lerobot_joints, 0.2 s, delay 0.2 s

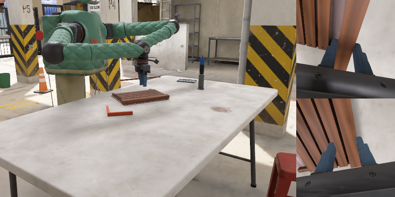R joints 76 59 -82 119 -98 90 9, 668 -274 114, 0 0 -100, 78 -63 0, 40. L joints 96 25 -106 127 77 -72 151, 548 -65 111, 13 -10 -99, -73 67 -16, 30. Torso joints 613. Base. Camera 1387 -1719 470, -41 87 -27, 90 43 0
{"right_j1.pos": 76.3, "right_j2.pos": 58.7, "right_j3.pos": -82.0, "right_j4.pos": 119.0, "right_j5.pos": -98.4, "right_j6.pos": 90.1, "right_j7.pos": 9.0, "right_grip.pos": 36, "left_j1.pos": 95.7, "left_j2.pos": 25.3, "left_j3.pos": -105.7, "left_j4.pos": 127.2, "left_j5.pos": 76.8, "left_j6.pos": -72.3, "left_j7.pos": 151.4, "left_grip.pos": 27, "t1.pos": 612.6, "forward.pos": 0.0, "left.pos": 0.0, "turn_left.pos": 0.0}

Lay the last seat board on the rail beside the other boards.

{"right_j1.pos": 76.3, "right_j2.pos": 58.6, "right_j3.pos": -82.1, "right_j4.pos": 119.0, "right_j5.pos": -98.5, "right_j6.pos": 90.1, "right_j7.pos": 9.1, "right_grip.pos": 36, "left_j1.pos": 92.7, "left_j2.pos": 18.9, "left_j3.pos": -104.9, "left_j4.pos": 123.1, "left_j5.pos": 74.2, "left_j6.pos": -73.1, "left_j7.pos": 158.2, "left_grip.pos": 20, "t1.pos": 612.3, "forward.pos": -0.1, "left.pos": 0.0, "turn_left.pos": 0.0}
